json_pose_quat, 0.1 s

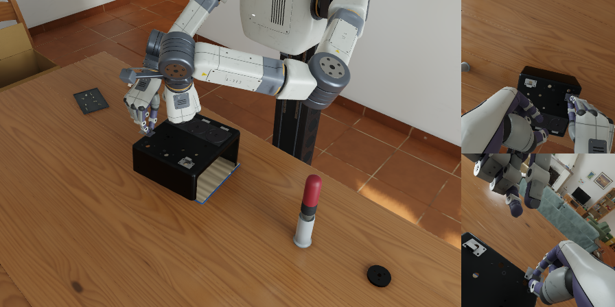R 597 -34 949, 10 7 -99, 97 22 11, 0, tips 16 37 124, 16 56 124, 7 45 63, -10 43 56, -22 41 51. L 578 55 1056, -45 -74 -50, -22 -45 86, 4, tips 15 -33 124, 16 -60 126, 6 -44 74, -10 -40 66, -21 -39 59. Base. Camera 1075 708 1611, -55 -51 -66, -68 74 0
{"right": {"position": [0.597, -0.034, 0.949], "rotation": [0.017, 0.620, 0.782, 0.056], "gripper": 0.000, "thumb": [0.016, 0.037, 0.124], "index": [0.016, 0.056, 0.124], "middle": [0.007, 0.045, 0.063], "ring": [-0.010, 0.043, 0.056], "little": [-0.022, 0.041, 0.051]}, "left": {"position": [0.578, 0.055, 1.056], "rotation": [0.478, 0.840, -0.211, -0.146], "gripper": 0.004, "thumb": [0.015, -0.033, 0.124], "index": [0.016, -0.060, 0.126], "middle": [0.006, -0.044, 0.074], "ring": [-0.010, -0.040, 0.066], "little": [-0.021, -0.039, 0.059]}, "base": [0.000, 0.000, 0.000]}

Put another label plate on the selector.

{"right": {"position": [0.598, -0.035, 0.941], "rotation": [0.018, 0.630, 0.774, 0.060], "thumb": [0.017, 0.045, 0.121], "index": [0.017, 0.048, 0.121], "ring": [-0.010, 0.044, 0.055]}}
